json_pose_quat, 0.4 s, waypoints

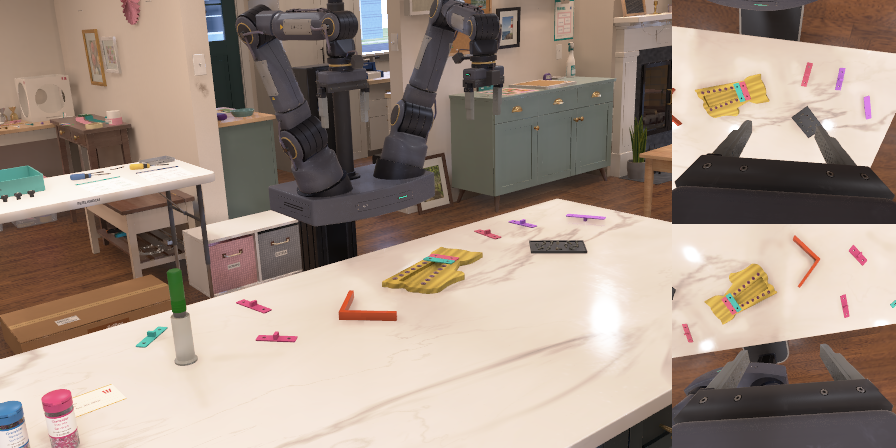R 370 -263 1176, -1 0 -100, -8 -100 0, 102. L 427 151 1143, 0 0 -100, -2 100 0, 90. Base. Camera 1846 -1270 1434, -80 52 -28, 56 83 -7
{"right": {"position": [0.370, -0.263, 1.176], "rotation": [0.000, -0.999, 0.038, 0.004], "gripper": 0.102}, "left": {"position": [0.427, 0.151, 1.143], "rotation": [0.002, 0.009, -1.000, 0.002], "gripper": 0.090}, "base": [0.000, 0.000, 0.000]}

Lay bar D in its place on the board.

{"right": {"position": [0.366, -0.330, 1.117], "rotation": [0.000, -0.982, 0.187, 0.002], "gripper": 0.038}, "left": {"position": [0.431, 0.229, 1.104], "rotation": [0.000, 0.049, -0.999, 0.005], "gripper": 0.044}}
